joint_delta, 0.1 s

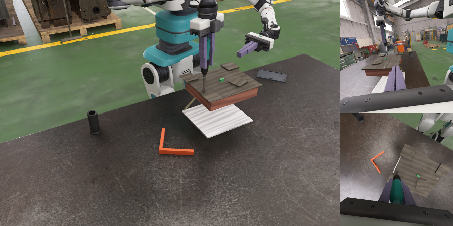R joints 114 57 -102 97 -79 94 -145, 482 -317 311, 8 0 -100, -7 100 0, 26. L joints 40 52 -65 104 -34 41 -94, 399 11 214, 0 -99 -14, -100 0 0, 2. Torso joints 391. Base. Camera 1111 -1067 802, -60 54 -59, 67 74 0

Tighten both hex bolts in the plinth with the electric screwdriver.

R500501501499503499498474 L500500500500500500500498 B500500500
